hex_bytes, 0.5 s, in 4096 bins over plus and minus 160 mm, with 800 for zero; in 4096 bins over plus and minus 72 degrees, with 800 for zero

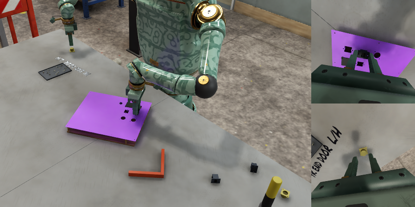R -455 912 1686, 0 100 0, -26 0 96, 33. L -47 917 1099, -1 100 -2, -24 -2 -97, 32. Base. Camera 972, 3 63 78, 100 -4 0

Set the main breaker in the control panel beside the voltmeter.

800800800800800800B297FE7FF8517F77F1800FF6800800800
